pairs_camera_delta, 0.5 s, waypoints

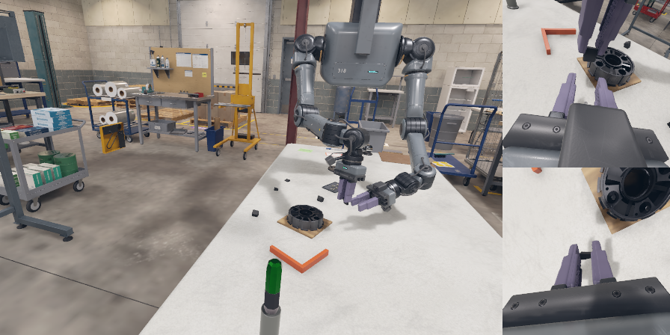R 326 105 960, -10 96 24, -48 -26 84, 19. L 384 132 990, -92 34 -16, -29 -35 89, 31. Base. Camera 549, 4 -94 -34

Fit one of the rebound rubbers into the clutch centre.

R: position x=-72 y=+4 z=+3 rotation rx=-2.1 ry=+4.5 rz=+12.0 grip=-8 | L: position x=+16 y=-6 z=+2 rotation rx=+0.0 ry=+0.0 rz=+0.0
